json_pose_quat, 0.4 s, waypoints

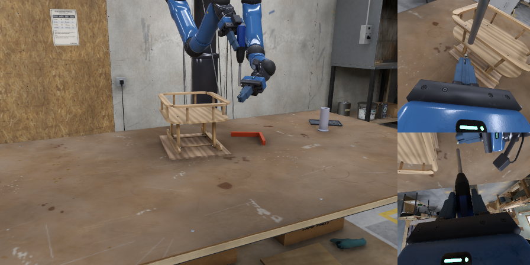R 723 -83 381, 59 19 -79, -31 95 0, 36. L 714 -69 181, 52 -71 -48, -80 -59 1, 2. Base. Camera 1982 -561 406, -94 23 -26, 24 97 0
{"right": {"position": [0.723, -0.083, 0.381], "rotation": [0.321, -0.150, 0.934, 0.050], "gripper": 0.036}, "left": {"position": [0.714, -0.069, 0.181], "rotation": [0.233, 0.768, -0.386, 0.455], "gripper": 0.002}, "base": [0.000, 0.000, 0.000]}

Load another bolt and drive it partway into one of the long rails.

{"right": {"position": [0.720, -0.080, 0.363], "rotation": [0.322, -0.163, 0.931, 0.057], "gripper": 0.000}, "left": {"gripper": 0.000}}
